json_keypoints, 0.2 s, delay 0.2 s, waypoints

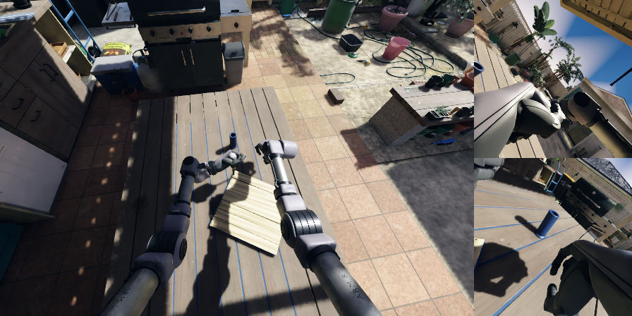R 684 -135 820, 0 1 -100, 87 49 0, 5, tips 15 32 108, 22 61 110, 5 44 74, -11 40 66, -27 37 59. L 569 -41 962, -35 -93 10, -93 35 -7, 0, tips 35 -63 104, 21 -37 69, 5 -36 69, -11 -32 63, -26 -32 57. Base. Head 0 60. Camera 227 0 1595, 50 0 -87, 0 -100 0
{"right": {"points": [684.3, -135.6, 939.7, 673.1, -141.0, 819.7, 695.3, -128.5, 819.8], "thumb": [15.4, 31.9, 108.4], "index": [22.1, 61.0, 109.7], "middle": [5.0, 43.6, 74.2], "ring": [-11.3, 40.3, 65.8], "little": [-27.0, 37.3, 59.5]}, "left": {"points": [611.8, 71.0, 949.1, 560.0, -37.1, 960.9, 578.7, -44.0, 962.4], "thumb": [35.2, -62.5, 103.5], "index": [21.0, -36.7, 69.4], "middle": [5.0, -35.7, 68.7], "ring": [-10.6, -31.9, 63.4], "little": [-26.0, -32.4, 57.4]}, "base": [0.0, 0.0, 0.000], "head": [-0.002, 1.048]}

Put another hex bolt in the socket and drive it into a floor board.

{"right": {"points": [684.3, -135.7, 939.9, 672.9, -141.0, 819.9, 695.1, -128.5, 819.9], "thumb": [15.5, 32.0, 108.7], "index": [21.9, 61.0, 110.0], "middle": [5.0, 43.8, 73.4], "ring": [-11.4, 40.4, 65.5], "little": [-27.4, 37.9, 57.8]}, "left": {"points": [609.5, 72.5, 949.0, 557.6, -35.6, 960.8, 576.3, -42.5, 962.3], "thumb": [34.4, -64.7, 102.1], "index": [19.9, -44.1, 56.2], "middle": [8.0, -43.4, 57.9], "ring": [-9.6, -44.5, 54.9], "little": [-25.9, -41.1, 47.7]}, "base": [-0.2, 0.1, 0.000]}
